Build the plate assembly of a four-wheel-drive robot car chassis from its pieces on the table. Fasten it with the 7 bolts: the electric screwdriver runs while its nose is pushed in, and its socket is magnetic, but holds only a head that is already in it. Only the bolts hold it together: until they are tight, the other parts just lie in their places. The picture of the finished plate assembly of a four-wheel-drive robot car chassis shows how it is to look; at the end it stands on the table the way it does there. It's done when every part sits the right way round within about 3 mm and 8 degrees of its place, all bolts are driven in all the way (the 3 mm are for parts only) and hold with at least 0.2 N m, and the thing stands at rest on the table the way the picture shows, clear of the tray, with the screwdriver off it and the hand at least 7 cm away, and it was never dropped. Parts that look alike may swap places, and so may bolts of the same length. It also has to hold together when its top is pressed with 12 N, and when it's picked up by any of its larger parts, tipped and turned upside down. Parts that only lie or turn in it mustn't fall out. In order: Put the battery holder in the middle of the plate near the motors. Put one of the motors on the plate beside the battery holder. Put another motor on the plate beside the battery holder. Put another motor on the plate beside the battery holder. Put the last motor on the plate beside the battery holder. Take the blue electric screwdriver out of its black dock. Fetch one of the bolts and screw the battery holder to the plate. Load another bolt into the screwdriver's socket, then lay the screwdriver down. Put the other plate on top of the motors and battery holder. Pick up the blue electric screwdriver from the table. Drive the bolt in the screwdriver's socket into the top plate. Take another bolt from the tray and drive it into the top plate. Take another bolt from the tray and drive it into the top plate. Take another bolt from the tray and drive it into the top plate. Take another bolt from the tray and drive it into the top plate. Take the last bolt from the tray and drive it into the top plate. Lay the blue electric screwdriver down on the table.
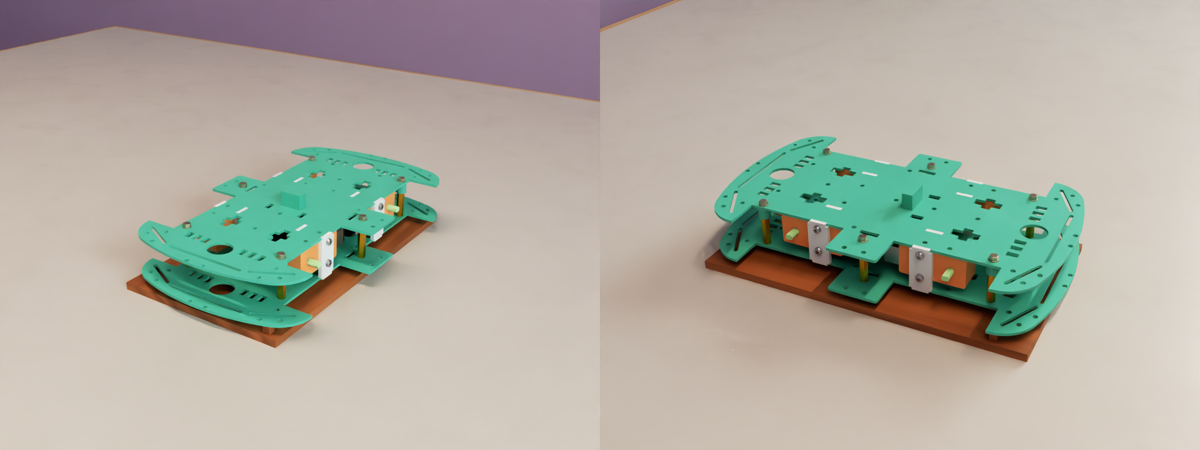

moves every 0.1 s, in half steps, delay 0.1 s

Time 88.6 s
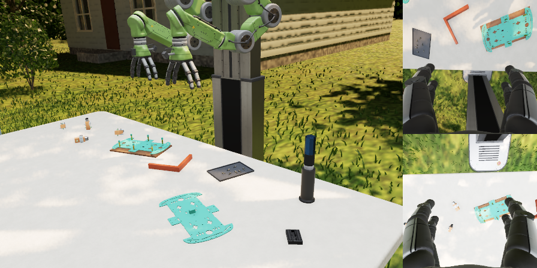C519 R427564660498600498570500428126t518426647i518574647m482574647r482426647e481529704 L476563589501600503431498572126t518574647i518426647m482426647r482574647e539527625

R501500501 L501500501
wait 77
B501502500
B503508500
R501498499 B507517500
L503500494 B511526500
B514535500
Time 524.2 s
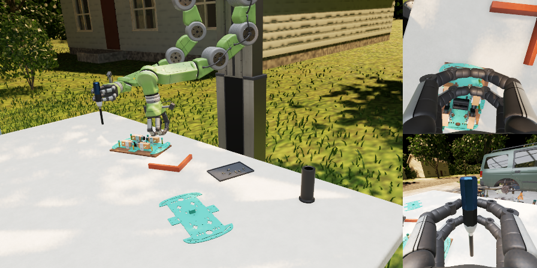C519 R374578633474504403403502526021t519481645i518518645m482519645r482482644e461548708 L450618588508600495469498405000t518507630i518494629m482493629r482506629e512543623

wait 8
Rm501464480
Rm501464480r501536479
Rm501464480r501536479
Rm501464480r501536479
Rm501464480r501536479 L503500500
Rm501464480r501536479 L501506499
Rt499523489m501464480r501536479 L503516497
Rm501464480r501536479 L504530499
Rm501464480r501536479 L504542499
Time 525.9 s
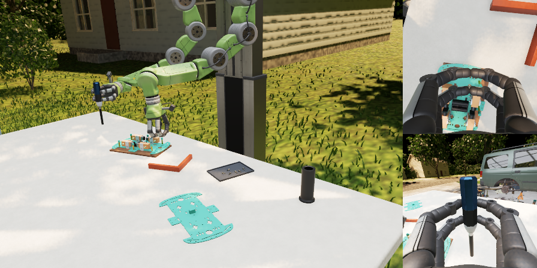C519 R374578633474504403403502526021t518481645i518518644m482519645r482482644e461548708 L450620588508600495469498405000t518507630i518494629m482493629r482506629e511543623

Rm501464480r501536479 L503548497500498503500
Rm501464480 L504548496
Rm501464480 L504540496
Rm501464480 L504528499
L503518500
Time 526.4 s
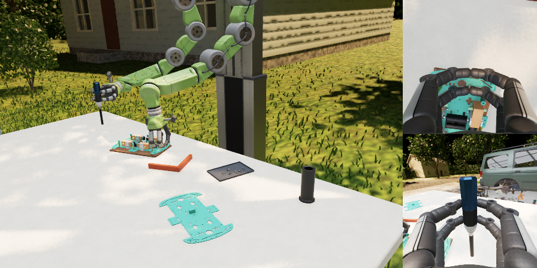C519 R374578633474504404403502526021t518481645i518518644m482519645r482482644e461548708 L450631587507600496470498405000t518507630i518494629m482493629r482506629e510545622

hold
L503502500t500499499i500501499m500502499r500499499
Lt500502500i500497500m500498500r500503500
Lt500504501i500494501m500496501r500505501
Lt500504501m500496502
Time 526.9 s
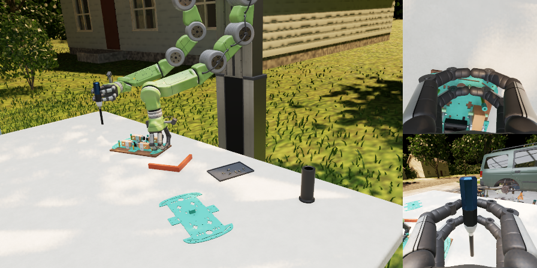C519 R374578633474504403403502526021t518481645i518518644m482519645r482482644e461548708 L450634587507600496470498405000t518508630i518493629m482492629r482508629e509546621

Rt501523489 Li500497501
Lt500503500i500497501m500497501r500503501
Lt500503500i500497501m500496501r500503501
Lm500495500
hold
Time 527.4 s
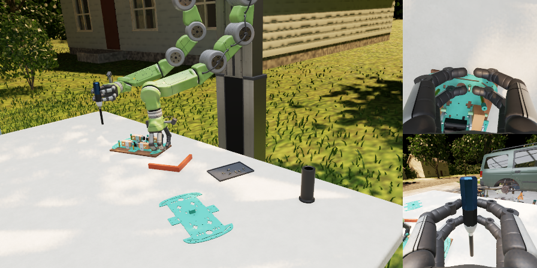C519 R374578633474504403403502526021t519481645i518518644m482519645r482482644e461548708 L450633587506600496470498405011t518514631i518487631m482488630r482513630e509546621

Li500499500m500497501r500502500
L507496499m500500501
L511494501
L514494498m500501500
L516496497t500498500i500502500m500503500r500498500
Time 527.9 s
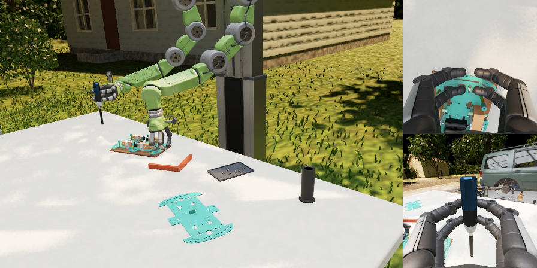C519 R374578633474504403403502526021t519481645i518518644m482519645r482482644e461548708 L451633587506600496470498405013t518514631i518486631m482485631r482514630e510546622

L514498495t500498499i500503498m500503498r500497499
L514502498t500497498i500505497m500505497r500495498
Ri500464479 L511504498t500497498i500505497m500505497r500495497
L507504499t500497499r500496498
L503502500i500503499m500503499
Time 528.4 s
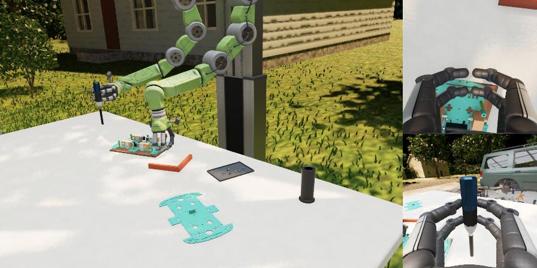C519 R374578633474504403403502526021t519481645i518518644m482519645r482482644e461548708 L454633586506600496470498405004t518511629i518491628m482491628r482509628e513547622

Lt500498500m500502500r500498500
L499498501t500498500i500502500m500502500r500498500
L497498503t500498500i500502500m500502500r500498500
L494498503t500498500i500503501m500502500r500498500
Li500503500m500503500r500497500
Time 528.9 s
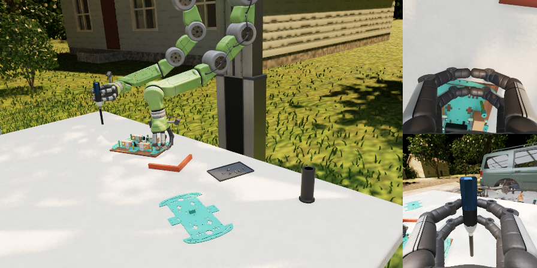C519 R374578633474504403403502526021t519481645i518518644m482519645r482482644e461548708 L453633586507600496470498405000t518508629i518494628m482493628r482507628e512547622

L497498503t500498499
L497500503t500497499i500503499m500503499r500497499
L496498504
L497498503t500497499i500503499r500497499
L496498501i500504499m500503499
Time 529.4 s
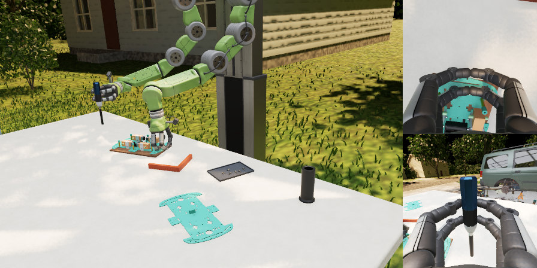C519 R374578633474504403403502526021t519481645i518518644m482519645r482482644e461548708 L452633587507600496470498405000t518507630i518494629m482494629r482506629e511546622

L497498503
L500496500m500504498r500496498
L504490499
L504470499t500499499i500501499m500501499r500498499
L501454501t500501500i500498500m500498500r500502500
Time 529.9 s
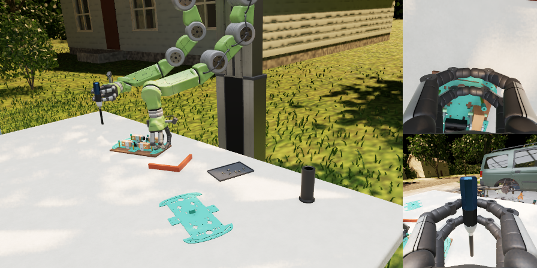C519 R374578633474504403403502526021t519481645i518518644m482519645r482482644e461548708 L451632587507600496470498405000t518507630i518495629m482494629r482506629e510546622

Ri501464479 L490456504t500507501i500491501m500492501r500508501
Ri501464479 L481472506t500507501m500492501e485496498
Ri501464479 L484486506t500505500m500494501r500506501
Ri501464479
Ri501464479
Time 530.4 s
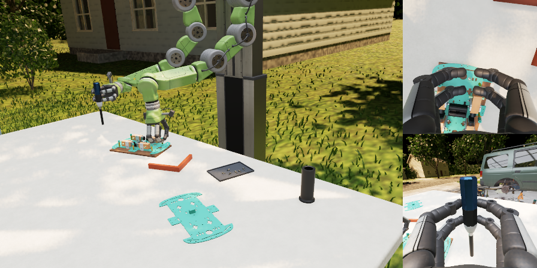C519 R374578633474504403403502526021t519481645i518518644m482519645r482482644e461549708 L448625588506600495470498405012t518514631i518486630m482486630r482514630e510545622

Ri501464479m501464480
Ri501464479m501464480
Ri501464479m501464480
Ri501464479m501464480
Ri501464479m501464480r501536479
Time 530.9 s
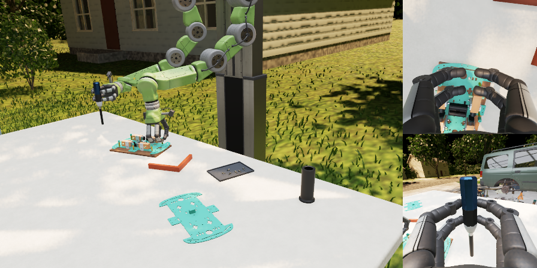C519 R374578633474504403403502526021t519481645i518518644m482519645r482482644e461549708 L448625588507600496470498405013t518514630i518486630m482486630r482514630e510545622

Ri501464479m501464480r501536479
Ri501464479m501464480r501536479
Ri501464479m501464480r501536479
Ri501464479m501464480r501536479
Ri501464479m501464480r501536479
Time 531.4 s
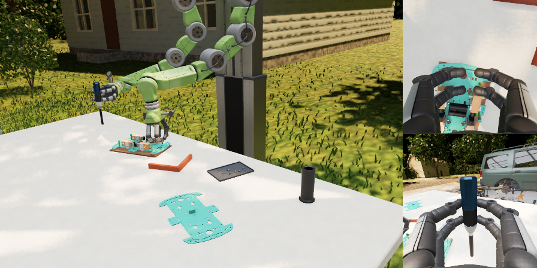C519 R374578633474504403403502526021t519481645i518518644m482519645r482482644e461549708 L448625588507600496470498405013t518514630i518486630m482486630r482514630e510545622

Ri501464479m501464480r501536479
Ri501464479m501464480r501536479
Ri501464479m501464480r501536479
Ri501464479m501464480r501536479
Ri501464479m501464480r501536479
Ri501464479m501464480r501536479
Ri501464479m501464480r501536479
Ri501464479m501464480r501536479
Ri501464479m501464480r501536479
Ri501464479m501464480r501536479
Ri501464479m501464480r501536479
Ri501464479m501464480r501536479
Ri501464479m501464480r501536479
Ri501464479m501464480r501536479
Ri501464479m501464480r501536479
Ri501464479m501464480r501536479
Ri501464479m501464480r501536479
Ri501464479m501464480r501536479
Ri501464479m501464480r501536479
Ri501464479m501464480r501536479
Ri501464479m501464480r501536479
Ri501464479m501464480r501536479
Rt499523490i501464479m501464481r501536480
Ri501464479m501464481r501536480
Ri501464479m501464480r501536479
Rt500523489i501465479m501464480r501536479
Ri501465479m501464480r501536479
Ri501465480m501464481r501536480
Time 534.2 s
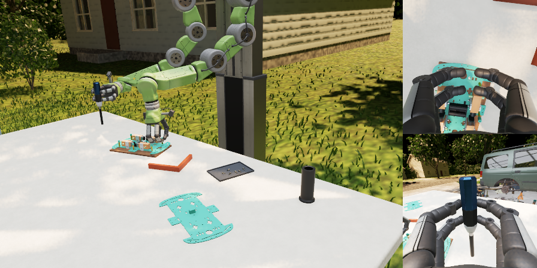C519 R374578633474504403403502526021t518481645i518518644m482519645r482482644e461549708 L448625588507600496470498405013t518514630i518486630m482486630r482514630e510545622

Ri501465480m501464481r501536480
Ri501465480m501464481r501536480
Ri501465480m501464481r501536480
Ri501465480m501464481r501536480
Ri501465480m501464481r501536480
R507498499i501465480m501464481r501536480 L503494500
R519498491500496500500i501465480m501464481r501536480 L504486502
R535500479500492500500i501465480m501464481r501536480 L507478499500494500500
R555502466500488500500i501465480m501464481r501536480 L515470489499482501500
R571506457500484500500i501465480m501464481r501536480e521498497 L525472477498468504500
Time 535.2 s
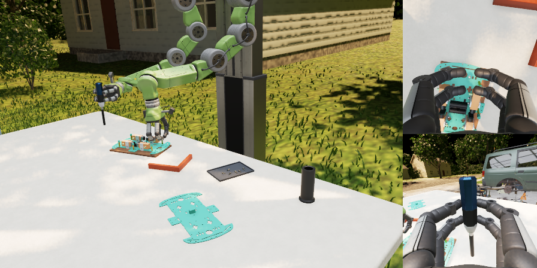C519 R379578630477504403403502523021t518481645i518518644m482519645r482482644e463549708 L449622588507600496473498404013t518514630i518486630m482486630r482514630e510544623

R583506449499482501500i501465480m501464481r501536480 L538482465497450506500
R589506446499480501500i501465480 L547494457497436506500
R589508443500480500500 L553504452495428507500e536514495
R585506445500478500500e514500498 L555504450495424507500
R585506445500478500500 L556502452495424507500
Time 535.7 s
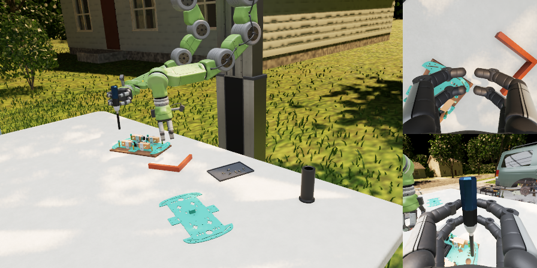C519 R400581617493504400400502507021t518481645i518518644m482519645r482482644e469549708 L459619578503600495523494403013t518514630i518486630m482486630r482514630e518544622

R586506446500478500500 L552500453497424506500
R586506446500480500500 L555504453498424507500
R583504446500480500500 L553504452498424507500
R583504446500480500500 L553504452500426506500
R583504446500480500500 L553502452500426506500
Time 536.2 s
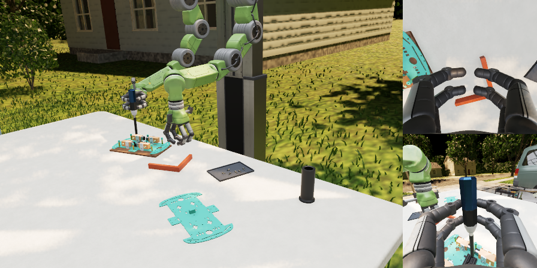C519 R422582602511504401401502489021t518481645i518518644m482519645r482482644e472550707 L473620566501600495580496440013t518514630i518486630m482486630r482514630e526545621

R582506444499480501500t501524489 L555500453500426506500
R573510450499480501500 L556502455503424506500
R559518460500484500500 L553502454503424506500
R542526475500488500500 L550500451503426506500
R525532486 L552500453503426506500e512502484
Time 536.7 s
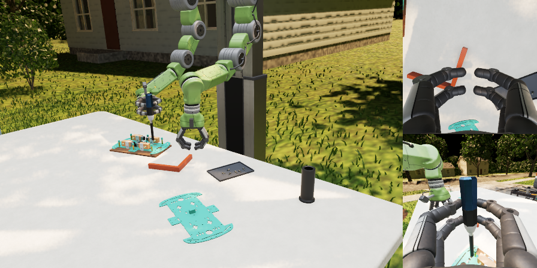C519 R441586590526504404403502474021t518481645i518518644m482518645r482482644e470551703 L486621555498600497600502502013t518514630i518486630m482486630r482514630e530544618

R512532495e485500481 L553500454504424504500
R503526500 L554504456507424505500e511500476
R501512501e491494490 L553502452505426506500
R503510503503500500500 L555504453507426505500
L553496452507426505500
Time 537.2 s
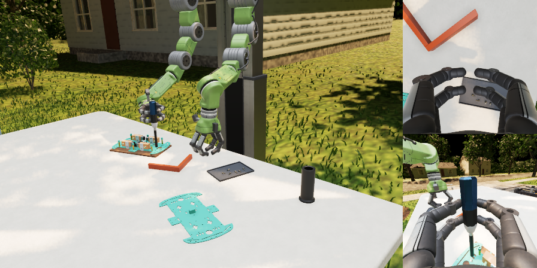C519 R443593589528504404404502472021t518481645i518518644m482518645r482482644e468552699 L499622542494600500577505564013t518514630i518486630m482486630r482514630e533544612

L553502454508426503500
L552500453508426503500
L550500454508430503500
L544498460507438505500
L532498473506454503500
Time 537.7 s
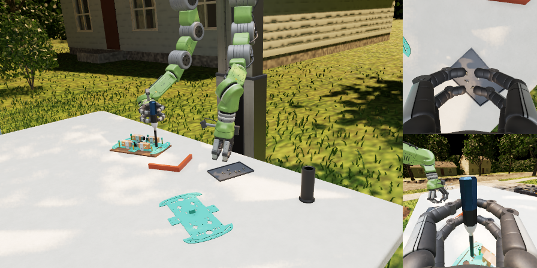C519 R443593589528504404404502472021t518481645i518518644m482518645r482482644e468551699 L512623530489599503522500597013t518514630i518486630m482486630r482514630e536540603

L520498487503472500500
L509498495500488500500
hold
L500498503
hold
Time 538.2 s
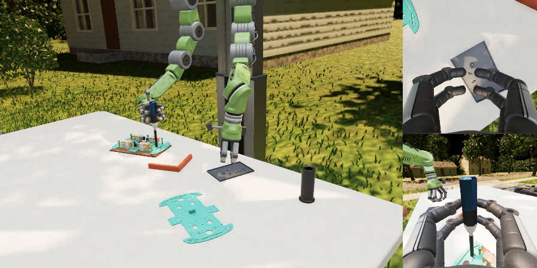C519 R443593589528504404404502472021t518481645i518518644m482518645r482482644e468551699 L515623527488599503504498600013t518514630i518486630m482486630r482514630e538538599

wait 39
Ri500465481
hold
Rt500524488
hold
hold
hold
R501498507499500499500
R499502514
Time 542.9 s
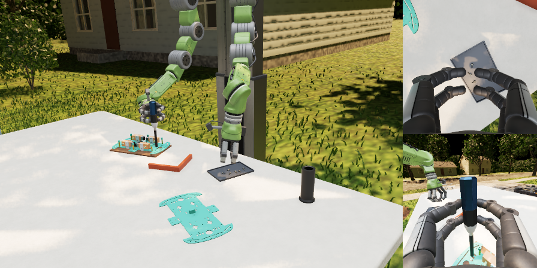C519 R443593589528504404404502472021t518481645i518518644m482519645r482482644e468551699 L515623527488599503505498600013t518514630i518486630m482486630r482514630e538538599

R499504517497500497500
R499504511
R501504504
R501504501
R501506501 L500498503
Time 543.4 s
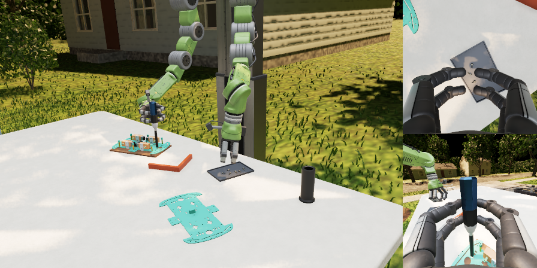C519 R443594591528503404404503472021t518481645i518518644m482519645r482482644e468552700 L515623527488599502505498600013t518514630i518486630m482486630r482514630e538538599

R501508501
R501508501
R501510504
R501512504
R501512504
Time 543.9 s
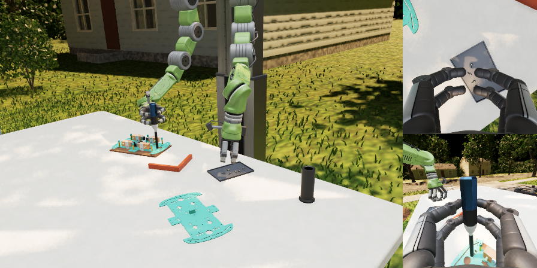C519 R443595590528502404404503472021t518481645i518518644m482518645r482482644e467552699 L515623527488599502505498600013t518514630i518486630m482486630r482514630e538538599

R503512503i500465480
hold
R504506504
R501498504
R501492504
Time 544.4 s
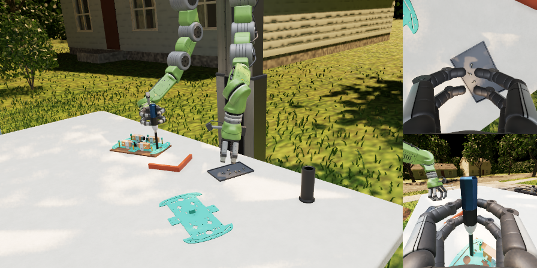C519 R443596590528502404404503472021t519481645i518518644m482518645r482482644e466553698 L515623527488599502505498600013t518514630i518486630m482486630r482514630e538538599

R501488504
R501484504
R500478503499500501500
R503480500
R503480494
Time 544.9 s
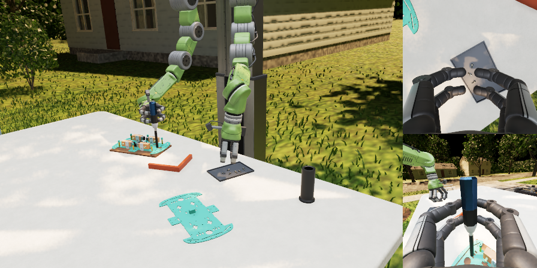C519 R443594591528503404404503472021t518481645i518518644m482519645r482482644e468552700 L515623527488599503505498600013t518514630i518486630m482486630r482514630e538538599

R505488493
hold
hold
hold
Rm500464480
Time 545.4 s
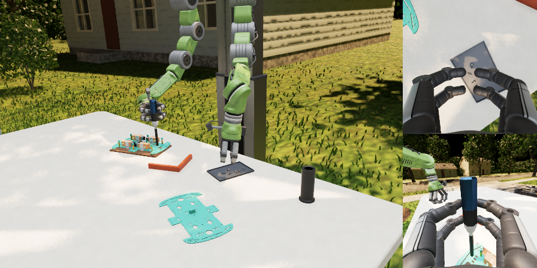C519 R444591589528503404404503472021t518481645i518518644m482519645r482482644e469552700 L515623527488599503505498600013t518514630i518486630m482486630r482514630e538538599

hold
hold
hold
hold
hold
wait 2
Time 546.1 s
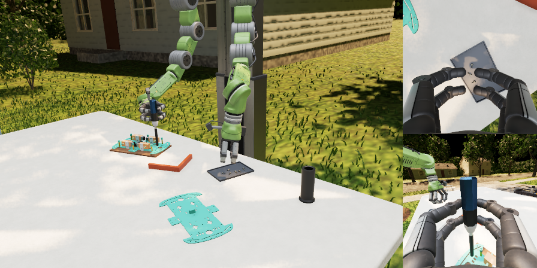C519 R444591589528503404404502472021t518481645i518518644m482519645r482482644e468552700 L515623527488599503505498600013t518514630i518486630m482486630r482514630e538538599

hold
hold
hold
hold
hold
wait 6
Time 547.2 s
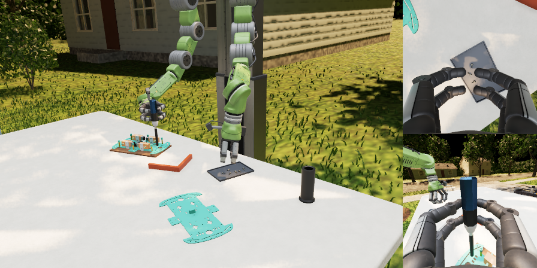C519 R444591589528503404404502472021t518481645i518518644m482519645r482482644e468552700 L515623527488599503505498600013t518514630i518486630m482486630r482514630e538538599

hold
hold
hold
hold
hold
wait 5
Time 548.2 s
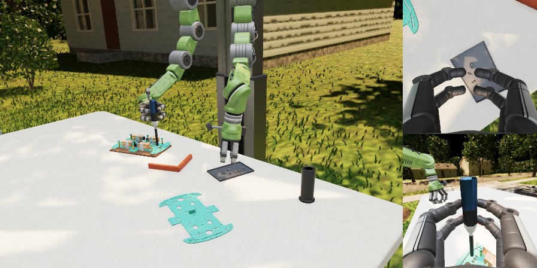C519 R444591589528503404404502472021t518481645i518518644m482519645r482482644e468552700 L515623527488599503505498600013t518514630i518486630m482486630r482514630e538538599

hold
hold
hold
hold
hold
hold
hold
Rt500523489
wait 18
R500492503
R498480504
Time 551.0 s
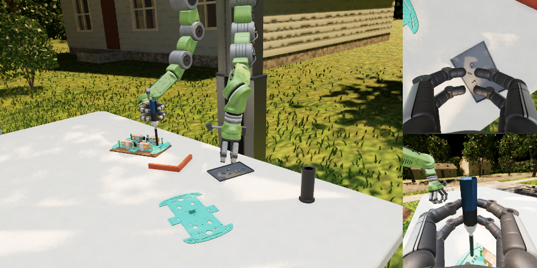C519 R444591589528503404404502472021t518481645i518518644m482519645r482482644e468552700 L515623527488599503505498600013t518514630i518486630m482486630r482514630e538538599

R490470509
R474464519
R457468533
R438478545
R431492552
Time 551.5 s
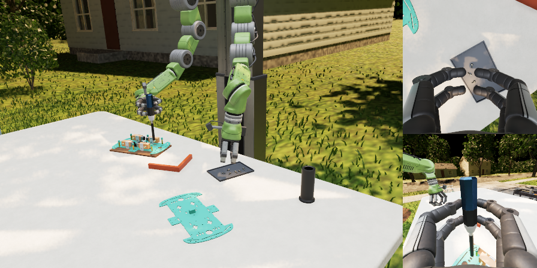C519 R439585592528503404404502472021t518481645i518518644m482519645r482482644e469550703 L515623527488599503505498600013t518514630i518486630m482486630r482514630e538538599

R431502549
R444512540
R463520525500500503500
R482524513
R493520507500500500500
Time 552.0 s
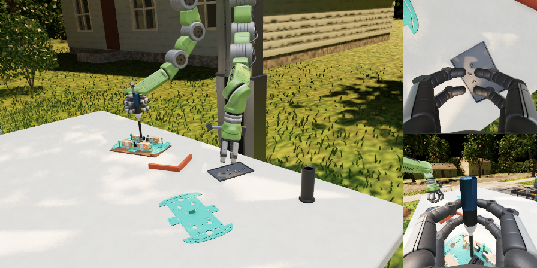C519 R424587603528503404404502472021t518481645i518518644m482519645r482482644e463550701 L515623527488599502505498600013t518514630i518486630m482486630r482514630e538538599

R498512504
hold
hold
R501498501
hold
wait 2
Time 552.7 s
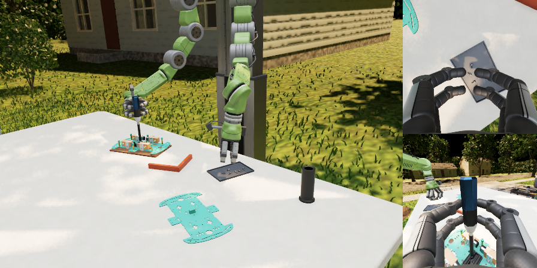C519 R423590603528503404404502472021t518481645i518518644m482519645r482482644e461551700 L515623527488599502505498600013t518514630i518486630m482486630r482514630e538538599

R500498503
hold
hold
hold
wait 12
Rm500464479
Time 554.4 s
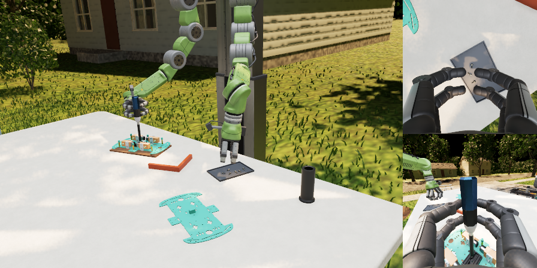C519 R423590603528503404404502472021t518481645i518518644m482519645r482482644e461551700 L515623527488599502505498600013t518514630i518486630m482486630r482514630e538538599

hold
hold
hold
hold
hold
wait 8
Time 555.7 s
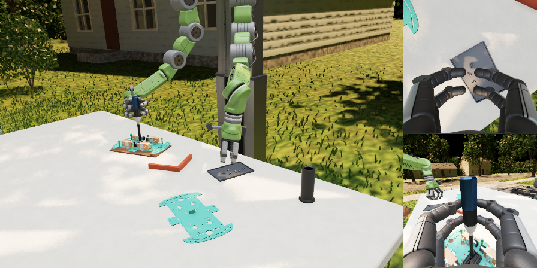C519 R423590603528503404404502472021t518481645i518518644m482519645r482482644e461551700 L515623527488599502505498600013t518514630i518486630m482486630r482514630e538538599

hold
hold
hold
hold
hold
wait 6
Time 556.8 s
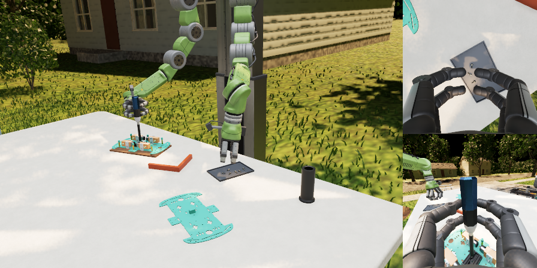C519 R423590603528503404404502472021t518481645i518518644m482519645r482482644e461551700 L515623527488599502505498600013t518514630i518486630m482486630r482514630e538538599

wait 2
R500502506
R499508511
R499510511
R500510506
R499506501
